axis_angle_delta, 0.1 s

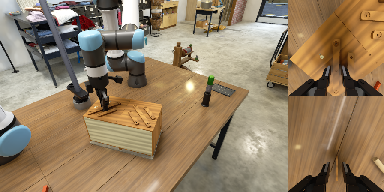R 318 -740 62, 1 0 -100, 95 33 1, 31. L 332 -32 195, 0 0 -100, 96 -29 0, 26. Camera 854 -306 619, -58 58 -57, 72 70 -3

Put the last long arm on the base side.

right position: 0.0 0.0 0.0
left rotation: 1.00 -0.01 -0.07 0.1; gripper: 3.0
